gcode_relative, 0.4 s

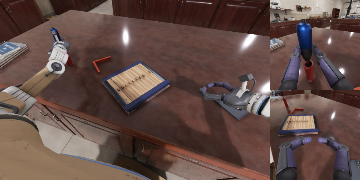R 505 -57 187, 47 78 -41, 86 -52 0, 14, tips 0 -15 130, 0 15 131. L 510 758 182, 67 73 -10, 74 -68 1, 26, tips 0 -5 151, 0 -47 156. Base. Head 28 50. Camera 95 39 547, 56 30 -77, 47 -88 0

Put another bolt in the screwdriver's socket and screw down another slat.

T1 G91 G1 X-0.2 Y-0.3 Z0.1 A0.0 B0.0 C0.0 S14.4
T2 G91 G1 X0.2 Y-0.1 Z60.7 A0.2 B0.2 C0.0 S11.0
T2 M100 (thumb) 0.0 -1.4 -3.5
T2 M100 (index) 0.0 0.3 -1.0
